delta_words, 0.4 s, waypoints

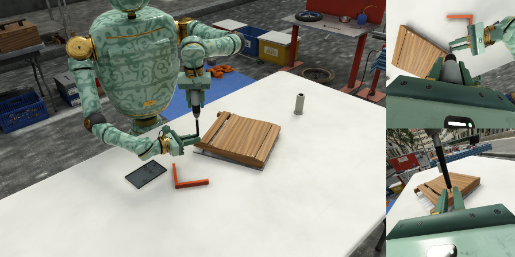R -33 752 1019, 91 11 40, 40 0 -91, 14. L -25 596 1020, 0 100 0, -99 0 11, 36. Base. Camera 893, -3 57 82, 100 6 0

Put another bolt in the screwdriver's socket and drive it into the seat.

R left 3 near 1 tipaway 0 L right 3 up 12 close 10
